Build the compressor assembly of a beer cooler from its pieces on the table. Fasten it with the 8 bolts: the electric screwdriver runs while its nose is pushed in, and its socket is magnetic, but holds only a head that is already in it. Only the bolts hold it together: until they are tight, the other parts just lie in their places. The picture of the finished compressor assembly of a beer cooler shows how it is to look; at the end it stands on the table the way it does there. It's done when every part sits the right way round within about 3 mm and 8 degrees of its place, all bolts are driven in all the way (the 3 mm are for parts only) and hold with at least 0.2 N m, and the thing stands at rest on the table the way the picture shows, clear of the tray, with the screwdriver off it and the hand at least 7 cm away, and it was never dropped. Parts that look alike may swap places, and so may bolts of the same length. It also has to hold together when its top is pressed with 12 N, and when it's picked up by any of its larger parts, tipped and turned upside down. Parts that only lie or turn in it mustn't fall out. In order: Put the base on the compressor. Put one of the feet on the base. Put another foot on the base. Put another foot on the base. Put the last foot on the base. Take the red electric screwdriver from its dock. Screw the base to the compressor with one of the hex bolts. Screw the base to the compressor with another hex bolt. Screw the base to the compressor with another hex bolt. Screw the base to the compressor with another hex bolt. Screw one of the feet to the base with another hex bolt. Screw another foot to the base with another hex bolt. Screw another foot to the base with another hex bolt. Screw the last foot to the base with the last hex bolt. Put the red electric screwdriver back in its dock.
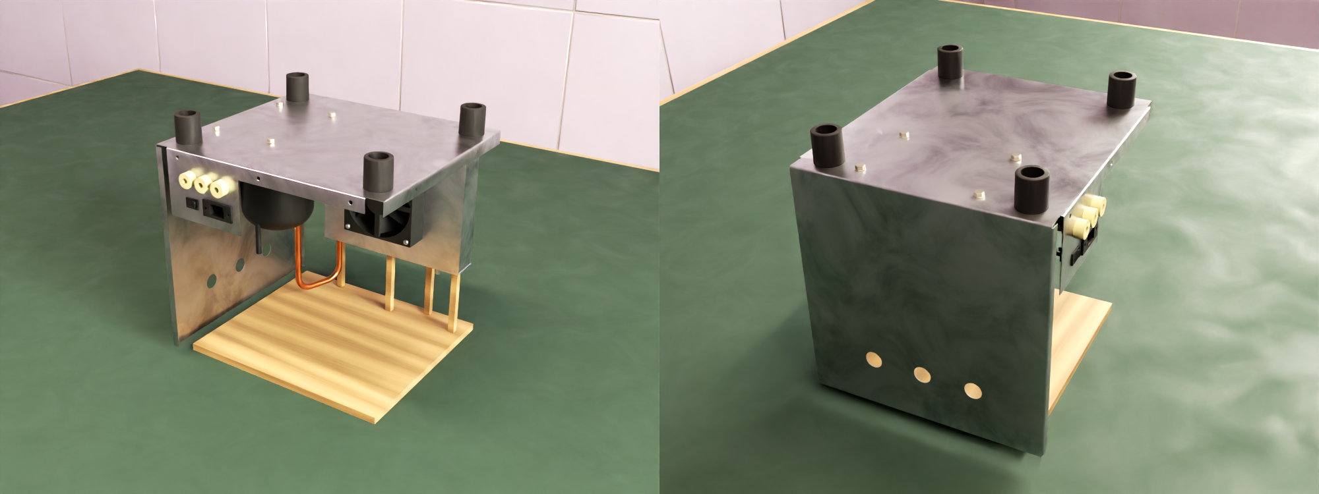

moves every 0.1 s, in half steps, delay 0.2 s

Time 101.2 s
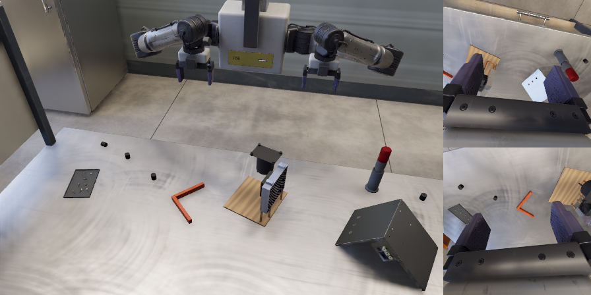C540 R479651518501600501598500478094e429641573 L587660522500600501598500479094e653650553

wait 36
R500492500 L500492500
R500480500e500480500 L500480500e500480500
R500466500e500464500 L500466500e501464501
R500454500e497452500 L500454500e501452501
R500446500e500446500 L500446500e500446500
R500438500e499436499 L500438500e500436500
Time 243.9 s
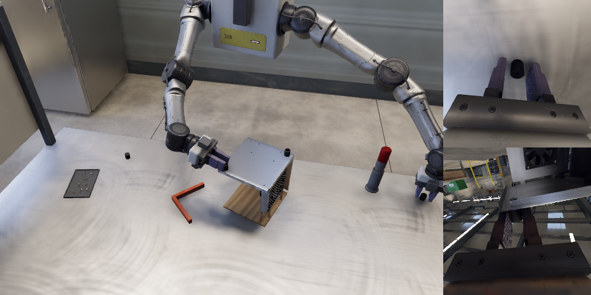C540 R504689455586525455546500589019e458666556 L682739464500600501590501456032e649652527

hold
hold
hold
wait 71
R490494505 L497488500
R475484512 L491466498
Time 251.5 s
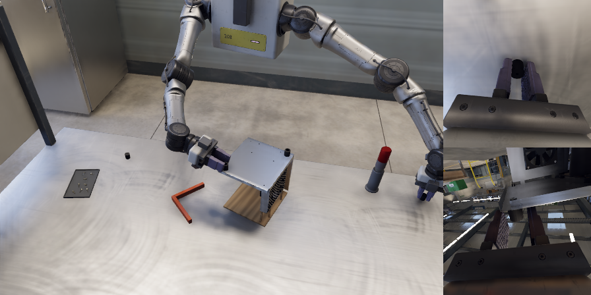C540 R504689455586525455546500589031e458666556 L682739464500600501590501456018e649652527

R464476524503502497500 L473444491502504507500
R464472533507504493500e430520531 L446432482505508518500
R479474538514506485500 L426430477508510527500
R496480537519508479500 L416432479510510528500
R511486538523510475500 L412434484511512526500
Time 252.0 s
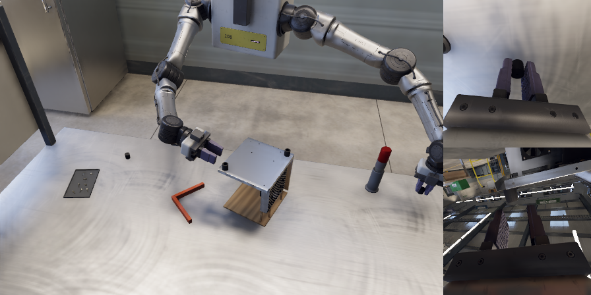C540 R498684460586524454548495587031e448670561 L674727462492600503588509453018e653644530

R516486539524510474504 L409434489511512526500
R513486539524510474500 L405434494512512528500
R510486539523510475500 L404436501511512526500
R513486539526512475500 L403438505511512526500
R513484539526512475505e466512528 L401442512512512525500
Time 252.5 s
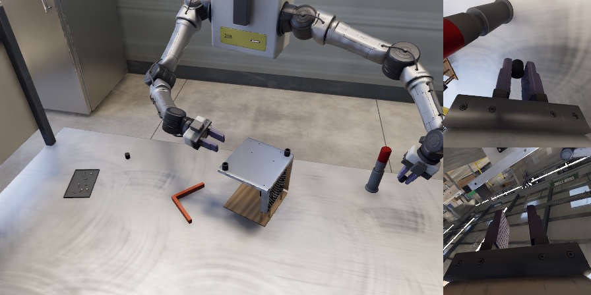C540 R500680470586514450551466579031e438678570 L650709459470594515577533446018e654638529

R513486539523510475500 L402446515515512525500
R510486539523510475497 L400450517516512523500
R513486539524512474500 L399454518516512523500
R514484538523512475500e462484517 L398458522515512522500e491496489
R513486536523510475500 L398460528515512522500
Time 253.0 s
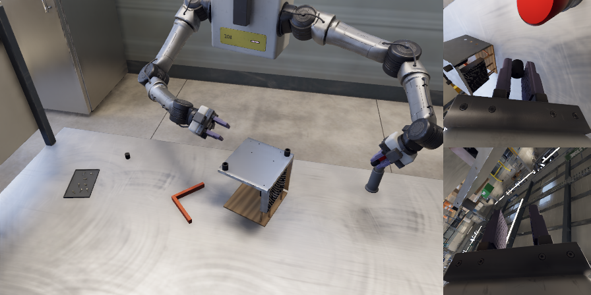C540 R503677480583507444548441564036e429681578 L627696462455585529563553444018e654636529

R510486536526510475500 L398460531516510521500
R510488539526510475500 L398466534518510519500
R511486541523512475500 L397468535518510519500
R513486539523512475500 L397470538519510518500
R511486535523510475500 L400472538519510518500
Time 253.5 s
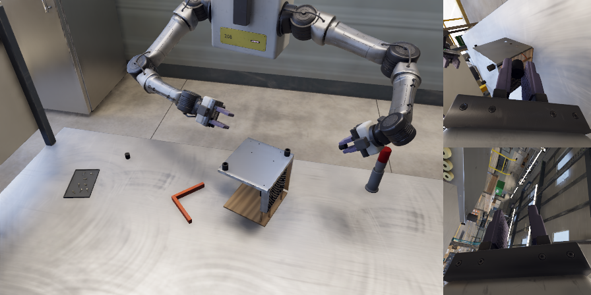C540 R507673491577501436536416541033e419673581 L598684472444568547545572448018e652636526

R511488535526510475500 L401474539520508516500
R511488538526512475500 L401476539522508518500e474518476
R511486541525512476500 L400478541522508518500
R510488539525510476500 L401480539523508516500
R514488532525510476500 L401482539523506516500
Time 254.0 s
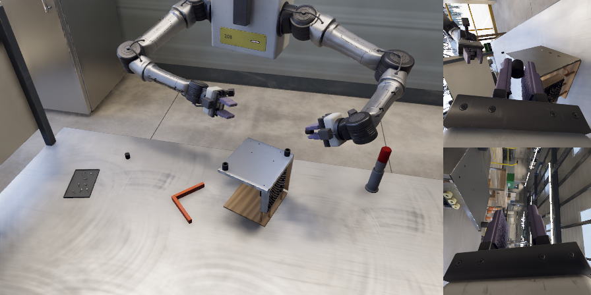C540 R509670500570499429519404521033e411657578 L574678481440552561531585458018e646641521

R518488525520510478500 L398482537525506517500
R523490508515508484500 L395482534526506516500e446534467
R525494485 L396482530528506517500
R519498477 L398480525528504517500
R509500487 L399478524528504517500e431560480
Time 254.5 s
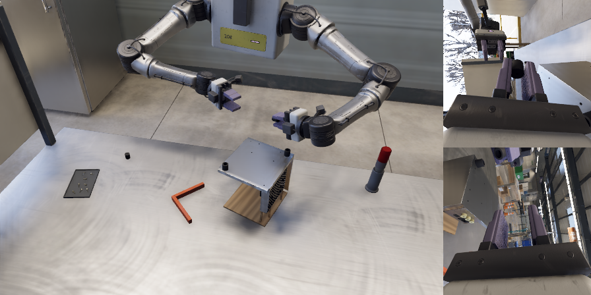C540 R514667507563500422500400500033e412655576 L544672493439525575514597479018e635649513

L412480522525502515500e436566490
L436488517520500511500e449558499
R501500501 L465492508513500507500
hold
L499498499
